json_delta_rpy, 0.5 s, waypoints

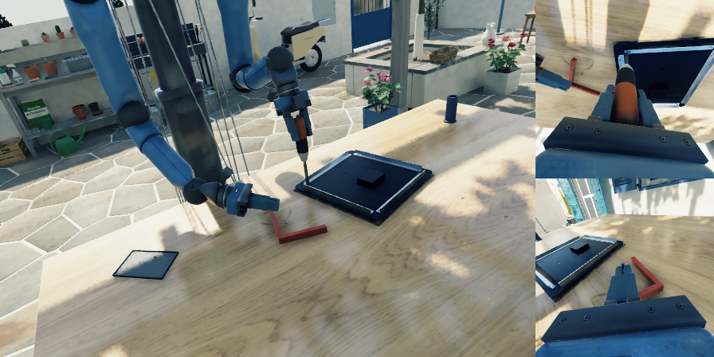R 493 33 837, 62 75 -23, 77 -64 1, 2. L 380 212 950, 30 1 -95, 1 100 2, 38. Base. Camera 1183 -272 1342, -80 35 -49, 47 87 -16

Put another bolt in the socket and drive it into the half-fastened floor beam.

{"right": {"position": {"x": 0.3, "y": 0.2, "z": -0.3}, "rotation": {"roll": -0.5, "pitch": -0.3, "yaw": 0.3}, "grip": 0.06}, "left": {"position": {"x": 0.0, "y": 0.8, "z": -3.1}, "rotation": {"roll": 0.3, "pitch": -0.3, "yaw": 0.0}, "grip": 0.31}, "base": {"forward": 0.0, "left": -0.3, "turn_left": 0.0}}
